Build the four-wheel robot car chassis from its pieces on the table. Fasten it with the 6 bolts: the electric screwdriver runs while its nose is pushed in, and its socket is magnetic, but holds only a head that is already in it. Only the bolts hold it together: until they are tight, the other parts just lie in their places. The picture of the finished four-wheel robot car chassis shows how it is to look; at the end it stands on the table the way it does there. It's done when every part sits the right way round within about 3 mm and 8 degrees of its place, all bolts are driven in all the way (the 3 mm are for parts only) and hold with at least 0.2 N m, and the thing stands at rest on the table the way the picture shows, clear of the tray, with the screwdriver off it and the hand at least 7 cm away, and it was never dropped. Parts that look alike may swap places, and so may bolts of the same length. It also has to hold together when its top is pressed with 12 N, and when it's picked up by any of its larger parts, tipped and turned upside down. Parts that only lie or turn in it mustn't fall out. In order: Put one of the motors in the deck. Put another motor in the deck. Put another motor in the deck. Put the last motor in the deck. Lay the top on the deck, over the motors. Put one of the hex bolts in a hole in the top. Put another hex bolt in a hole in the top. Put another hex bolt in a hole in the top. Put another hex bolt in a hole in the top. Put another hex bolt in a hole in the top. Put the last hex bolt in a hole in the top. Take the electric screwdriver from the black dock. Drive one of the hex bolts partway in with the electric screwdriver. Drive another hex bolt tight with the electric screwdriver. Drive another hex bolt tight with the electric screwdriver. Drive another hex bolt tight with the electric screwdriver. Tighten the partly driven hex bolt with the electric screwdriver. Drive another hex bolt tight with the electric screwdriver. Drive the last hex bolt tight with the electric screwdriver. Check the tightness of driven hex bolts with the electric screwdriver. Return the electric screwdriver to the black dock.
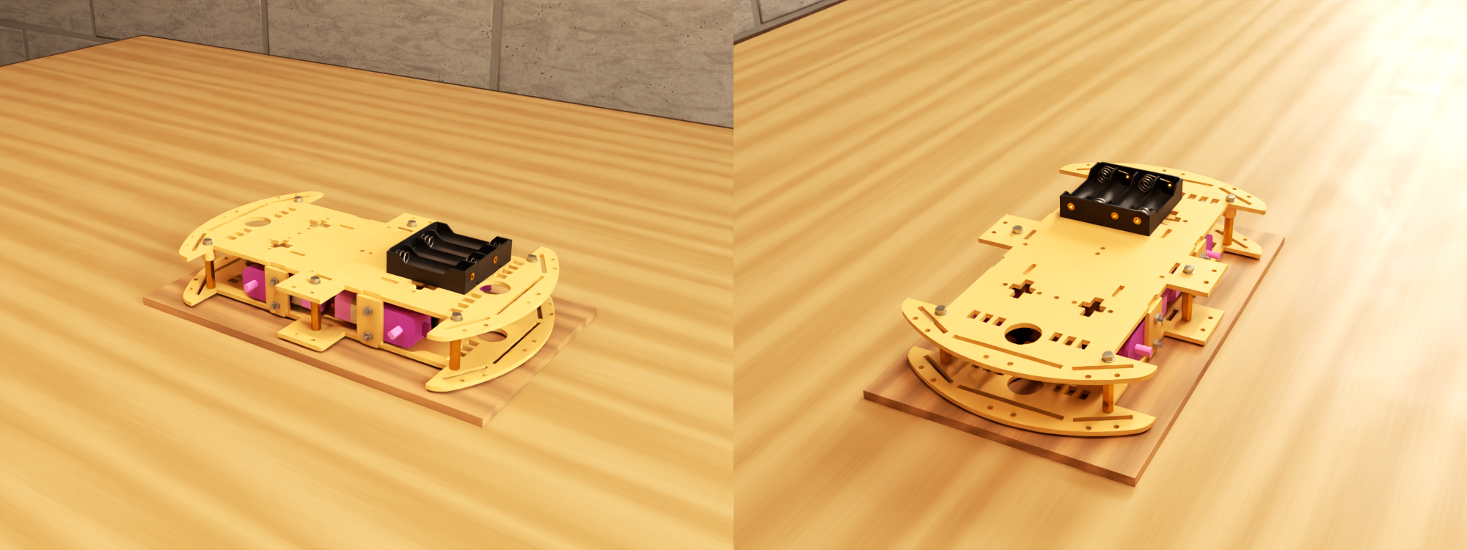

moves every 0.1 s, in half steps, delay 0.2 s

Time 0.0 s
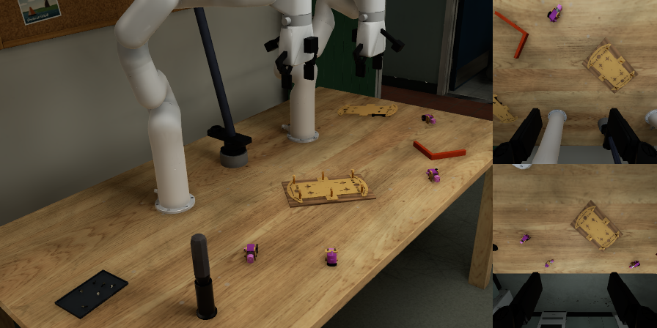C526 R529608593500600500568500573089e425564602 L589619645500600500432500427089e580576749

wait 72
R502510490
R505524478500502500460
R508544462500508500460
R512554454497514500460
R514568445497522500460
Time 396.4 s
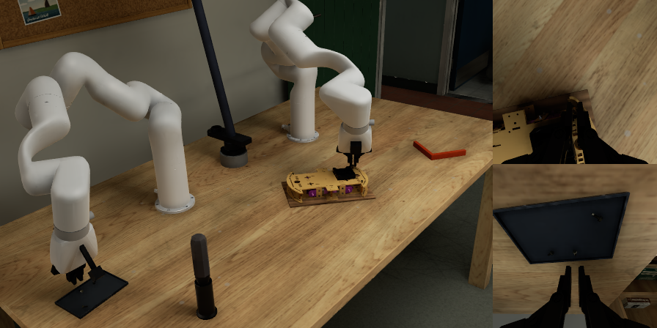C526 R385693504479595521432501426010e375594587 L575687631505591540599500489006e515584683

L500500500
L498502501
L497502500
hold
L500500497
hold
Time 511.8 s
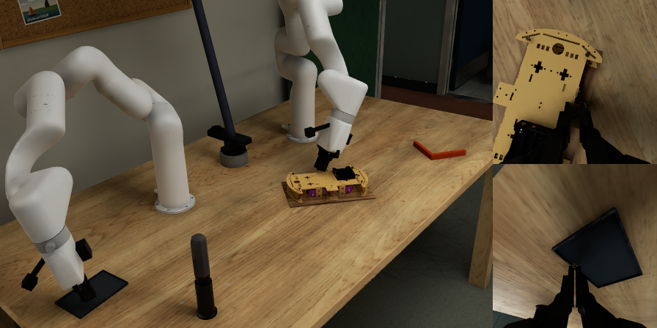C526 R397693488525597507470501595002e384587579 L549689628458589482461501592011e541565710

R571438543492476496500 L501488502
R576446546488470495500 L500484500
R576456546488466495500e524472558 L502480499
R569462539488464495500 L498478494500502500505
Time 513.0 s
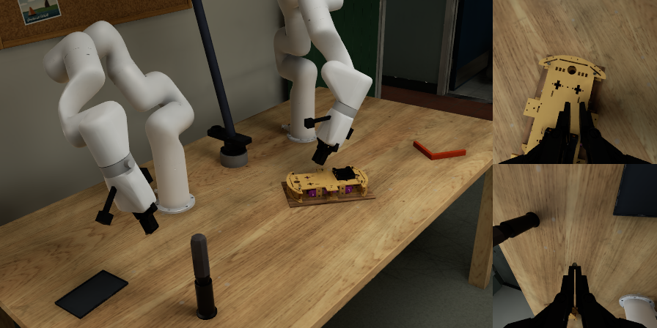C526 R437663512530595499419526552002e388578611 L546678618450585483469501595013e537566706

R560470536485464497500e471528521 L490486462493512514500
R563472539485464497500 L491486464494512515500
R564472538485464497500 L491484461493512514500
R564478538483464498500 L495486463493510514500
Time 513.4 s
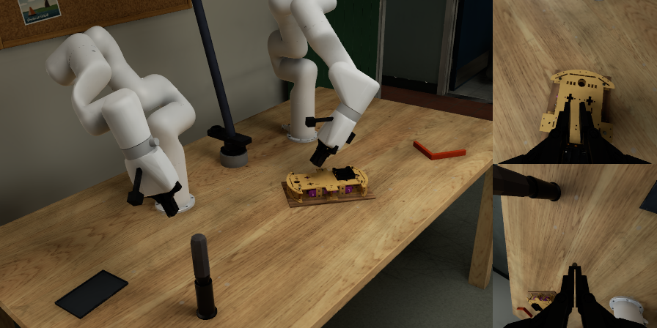C526 R449657520533594496409532525002e383583617 L543675609441579484477503597013e532571696

R564480538483464498500e476522499 L498488460493510514500
R567482538483464498500 L503490459493510514500
R567484538484464500500 L508488460491510515500
R566490539484464500500 L512486461491510515500
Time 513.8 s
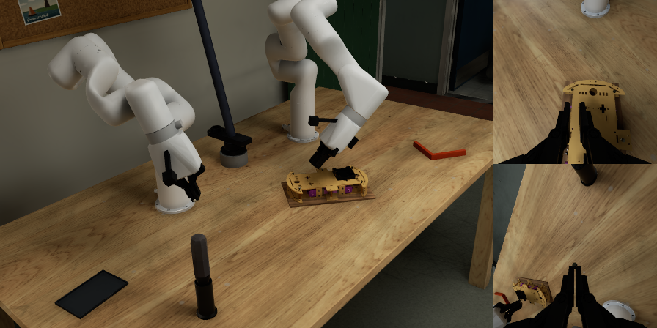C526 R463652528534594494406534497002e378587617 L543673601433573485485506599013e531576687

R564492538483466498500e485512479 L519488464492510512500
R567494538482464500500 L522490467490510513500
R566498539482466500500 L526492471491508515500
R565502542483466501500 L532494473491508515500
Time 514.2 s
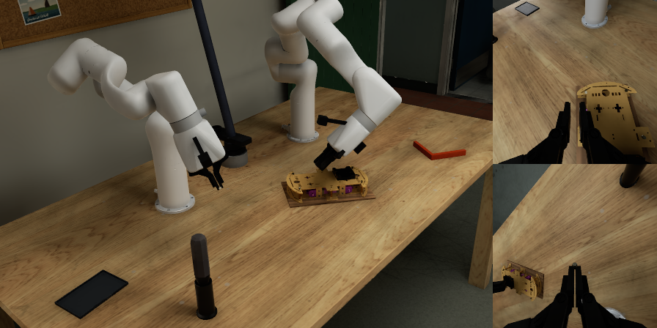C526 R475650535536593491410533472002e376589614 L545670594426566487491510599013e534580680

R567504544483464501500e502494465 L534496475491510515500e534538459
R568506542482464500500 L538498480490510513500
R564508538482466500500 L536496481490508513500
R566510539481466502500 L537496482491508515500
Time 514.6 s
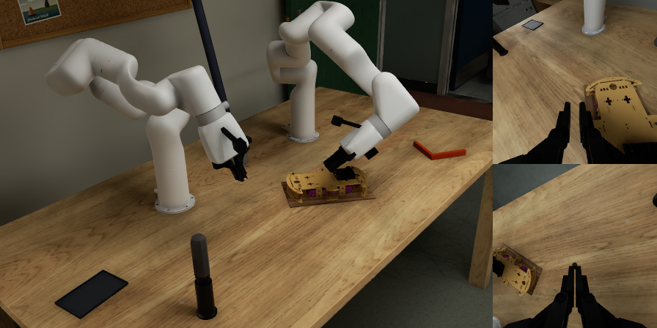C526 R491651545538592488422525443002e377587606 L553669588418557488497516599013e543589670

R566512539481466502500 L537496485491508515500
R563516536480466501500e534472462 L531494485492506512500
R563518539480464501500 L530496486492504509500
R561522540481466502500 L528500487495504507500
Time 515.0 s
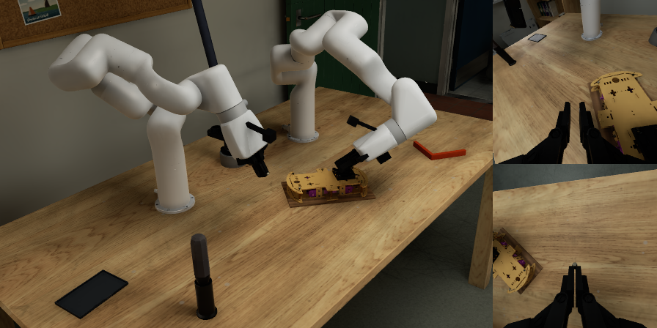C526 R503653552539591486436516425002e382583601 L559668585413549490501522598013e550595666

R560522539481468502500 L524500488497504505500
R563526539480466504500 L520502489498502504500
R563526536478466502500 L515504490498500504500
R564528538480466504500 L508504488
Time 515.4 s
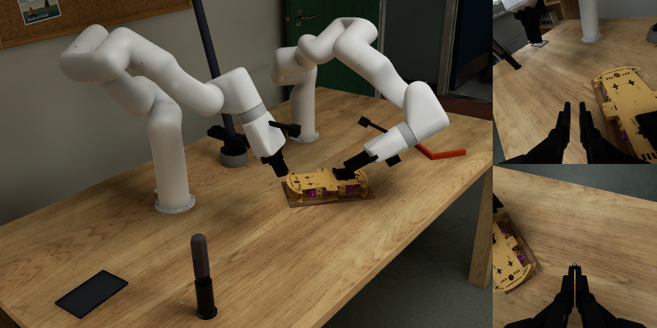C526 R516657560541590483456503410002e393575594 L565668583411545491502525597013e557601663

R566526536480466504500 L501508492
R569526539480468504500 L495506494
R572528544481470502500 L490506498
R577530550484474503500 L489504499
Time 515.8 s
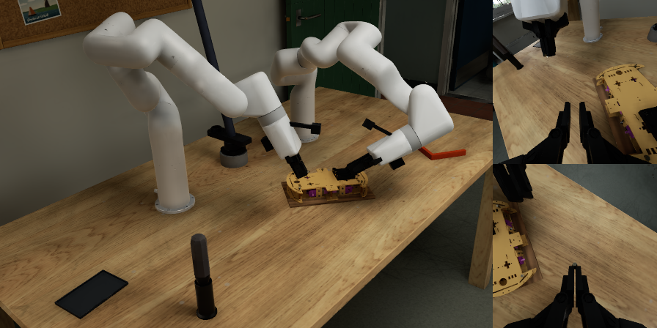C526 R532664569542588479483486403002e416566594 L566669580410544490502526597013e560604662

R570528544487482503500 L492502499
R560528536491488502500 L492504499
R545526520496494498500 L492504499
R533524509499496498500 L493502498
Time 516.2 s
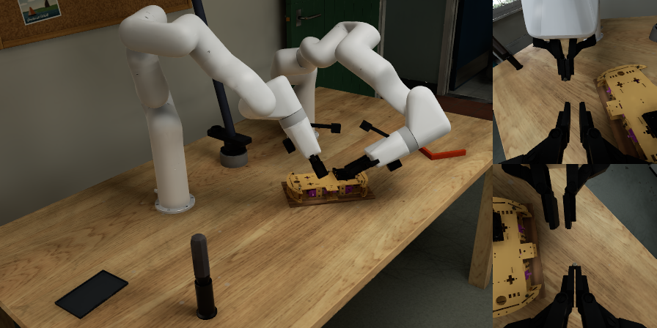C526 R546670578543587477497476403002e436564599 L564670580410543490502526597013e559604662

R523520499 L494502499
R515518496
R509516495 L497502500
R506512495
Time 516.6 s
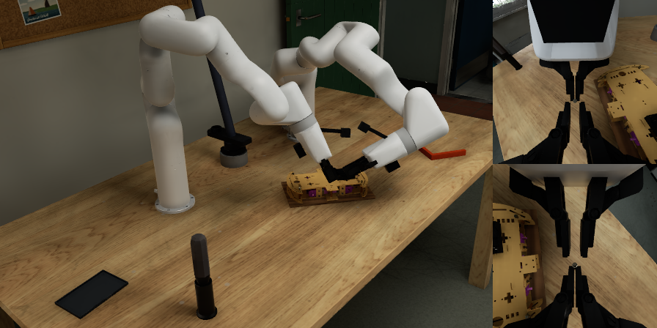C526 R551675580544587478499475403002e445565602 L563671580410543490502526597013e558603662

R503506497
L498502501
hold
L500500500
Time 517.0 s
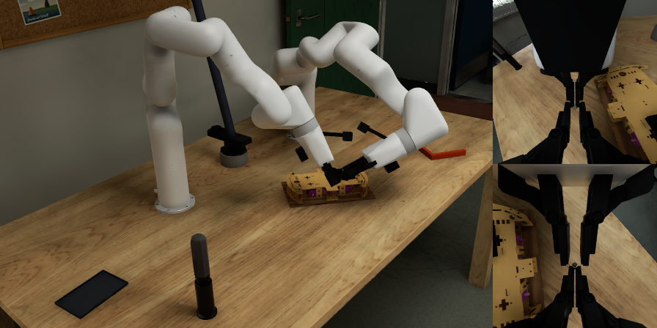C526 R552676579544587477499476403002e448565602 L563671580410544490502526597013e558603662

hold
hold
hold
hold
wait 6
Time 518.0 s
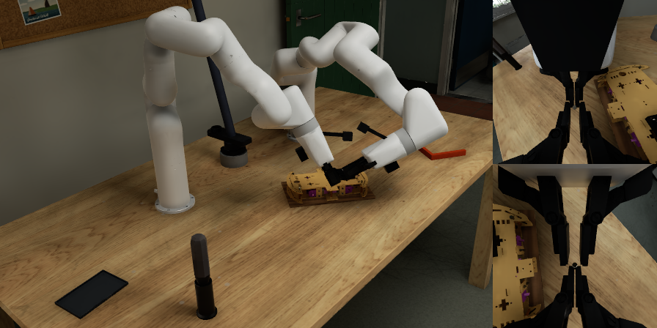C526 R552676579544587478499476403002e448565602 L563671580410544490502526597013e558603662

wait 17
L494502499
L487506497e486502496
L483506498
L486506499
L494504499
L492502499
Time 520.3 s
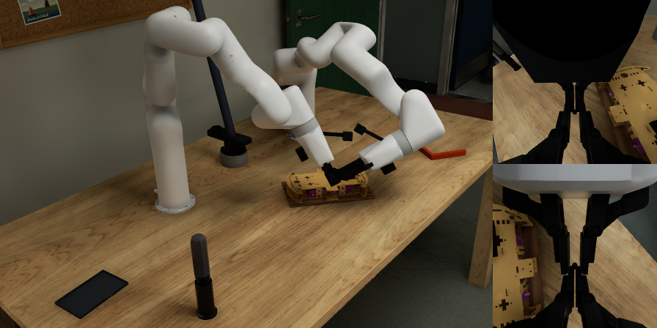C526 R552676579544587478499476403002e448565602 L560672580410543490502526597013e556604661

L493502501
L494502499
hold
hold
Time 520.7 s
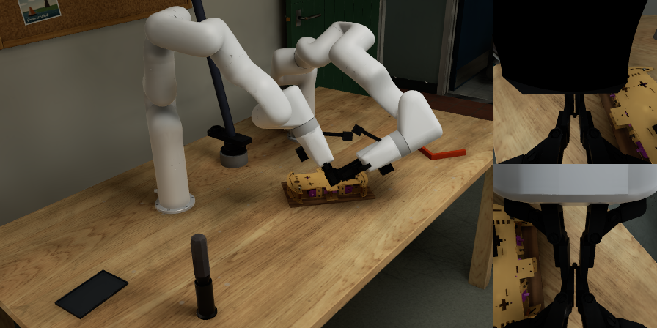C526 R552676579544587478499476403002e448565602 L559672580410543490502526597013e555603661

L499500498500500500487
hold
hold
L500500500
hold
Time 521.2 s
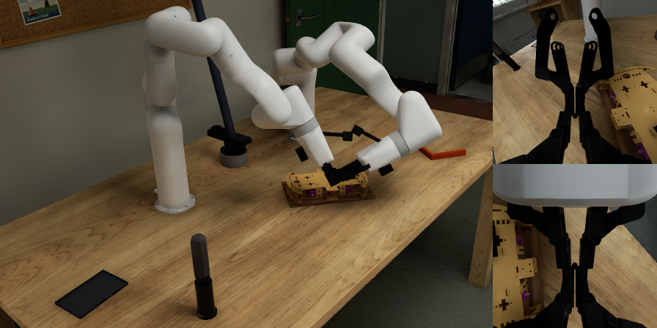C526 R552676579544587477499475403002e448565602 L559673580410543490502526597007e555603661

hold
hold
hold
hold
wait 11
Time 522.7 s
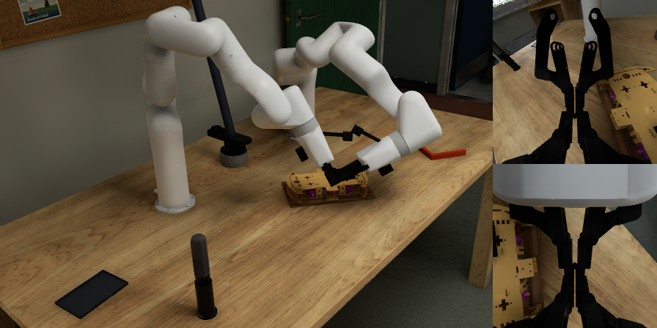C526 R552676579544587477499476403002e448565602 L559673580410544490502526597006e555603661

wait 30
R500500500500500500514
R500500500500500500504
hold
R493488504
R485470507500500500540
R473456499500500500540
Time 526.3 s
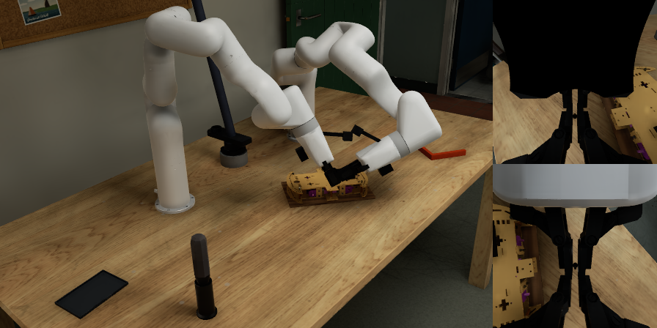C526 R552676579544587477499476403010e446565602 L558673579410543490502526597006e555603661

R459454485500500500540
R445458455500502500540e411500467 L505498506502500499500
R438466434500500500534 L511494514502500496500
R433472418501500502500 L506498523504502486500
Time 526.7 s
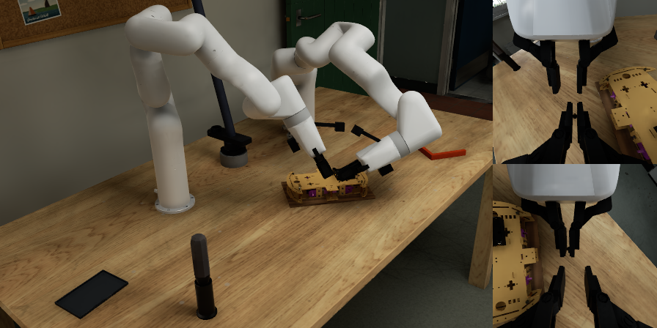C526 R544666576545586477499475403037e431564597 L559673580411544491502525597006e555603661

R430472415501500504500 L491504533507506474500
R433474415504500507500 L480510539509508467500
R432476414506502511500 L485508541510508461500
R430476415507502515500e432530473 L486510540510506461500
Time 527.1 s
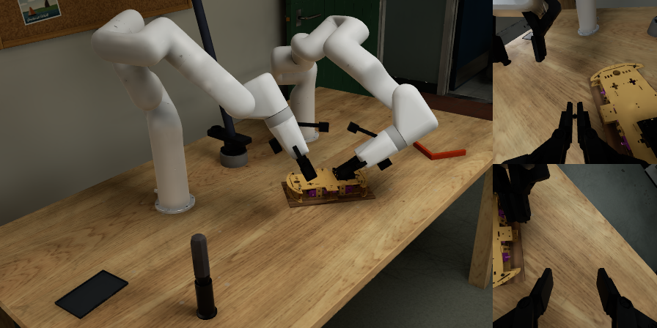C526 R532661561543587478500476403062e417566593 L558673585416554494507522597006e551599663

R430474418507500515500 L481510536510508461500
R429472413508500516500 L481514536510508461500e433472532
R427474415508500516500 L484516537510508461500
R429472413508502516500 L484522534509506464500
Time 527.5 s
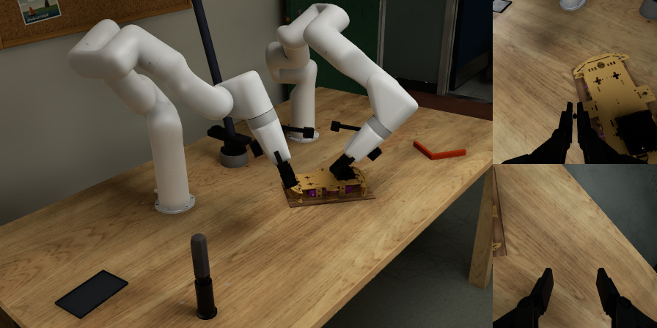C526 R515656541534593483502482402062e400573587 L555675594436577502517511598006e535588671

R430472415508502516500 L489526527507506468500
R428468412507500518500e500504490 L492530519507504476500
R427472415507500518500 L498528510
R432474416508500516500 L501524504
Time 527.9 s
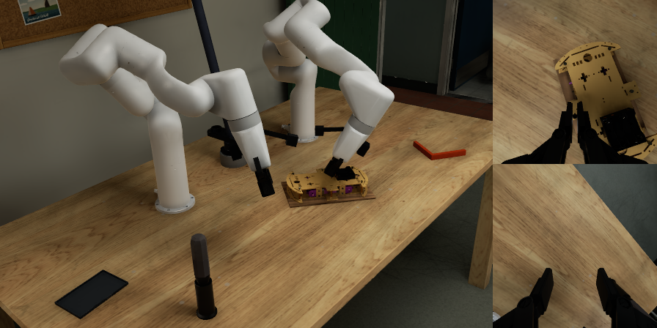C526 R502651525525596488503487401062e397575586 L552680600453588509522502597006e527586676

R433476415508502516500e527492483 L497518500500502500500
R432476414508502516500 L496514498
R431476412507500518500 L499510498
R432472414506500516500e538494471 L502506499
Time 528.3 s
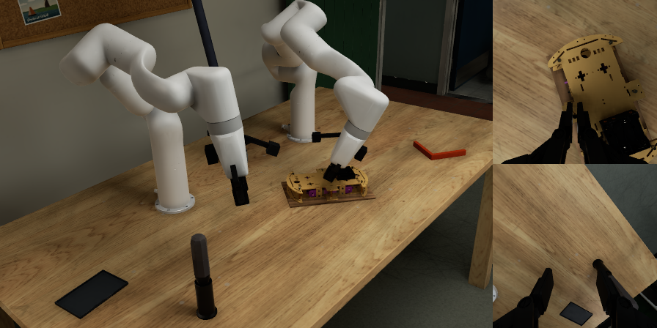C526 R485645506512599495504495400062e401574582 L552685600456589510523501597006e524587675

R430472415507500515500 L502504499
R436480425505500512500
R448486434502500509500 L500502500
R464506452502500506500
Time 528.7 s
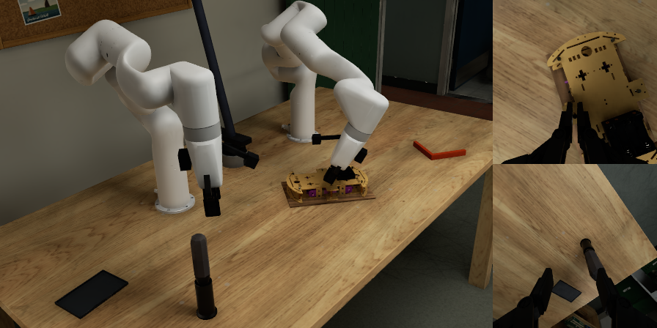C526 R472640490503600500505500400062e406574577 L552686600456589510523501597006e524588675

R476522468
R491532486
R498526494
R500524500
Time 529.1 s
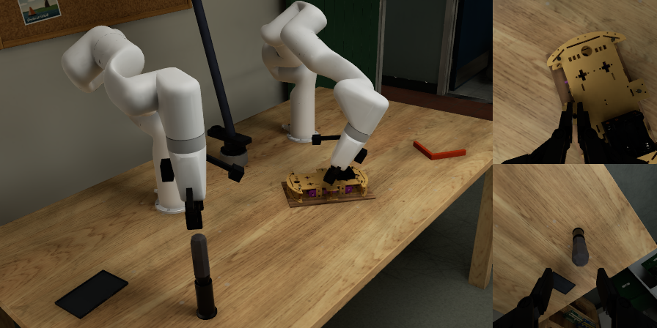C526 R465643481500600501505501400062e408576570 L552686600456589510523501597006e524588675

R502518499
R503510500
hold
hold
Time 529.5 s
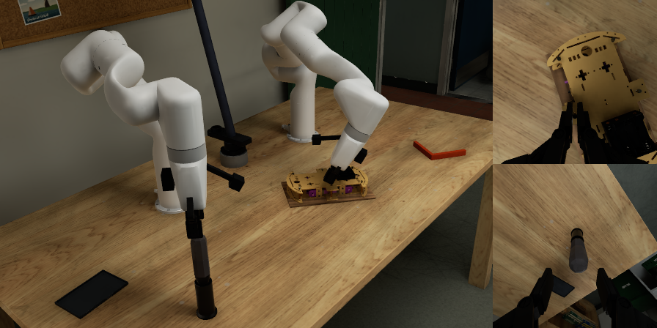C526 R465647481500600501505501400062e407577569 L552686600456589510523501597006e524588675

R500500500
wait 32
L500502500
L500504500
L500506500
L500506500
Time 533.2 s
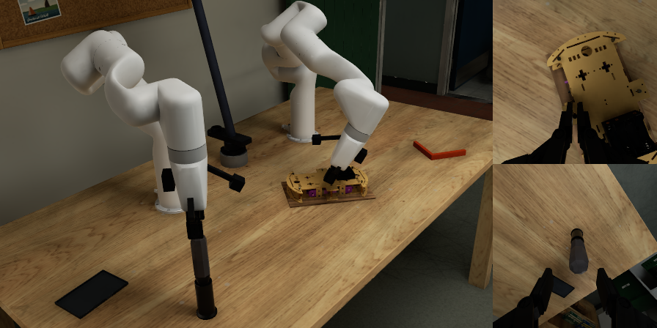C526 R465647481500600501505501400062e407577569 L552686600456589510523501597006e524588675

L500506500
hold
L502504499
hold
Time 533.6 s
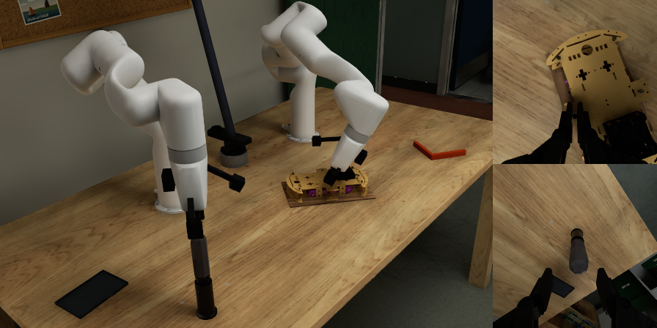C526 R465647481500600501505501400062e407577569 L552687600456589510523501597006e524588674

hold
L497500500
hold
L500498500
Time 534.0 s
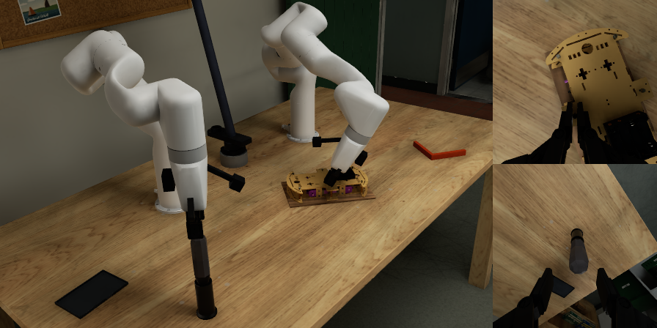C526 R465647481500600501505501400062e407577569 L553688600456589510523501597006e524588674

hold
L503500500
L501500502
hold
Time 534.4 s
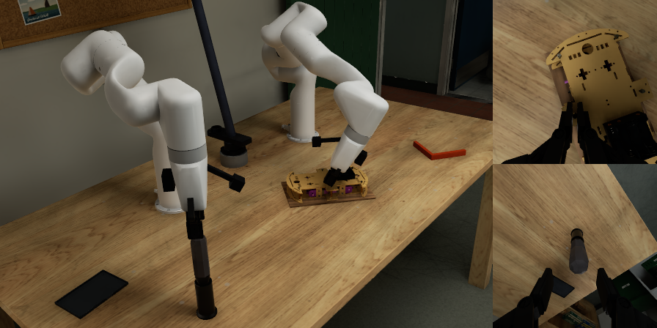C526 R465647481500600501505501400062e407577569 L552687600456589510523501597006e524588674

hold
L499502498
hold
L500502500
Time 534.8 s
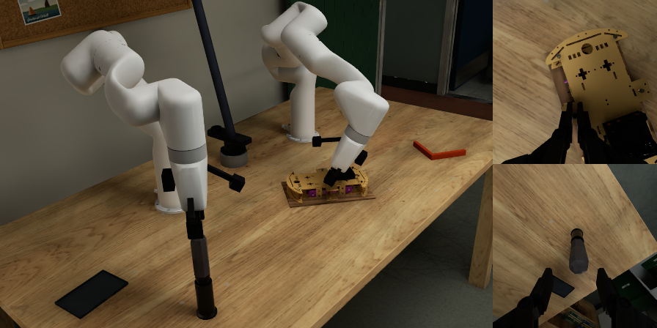C526 R465647481500600501505501400062e407577569 L553687600456589510523501597006e524588674

L501502502
L500504500
hold
L500502500
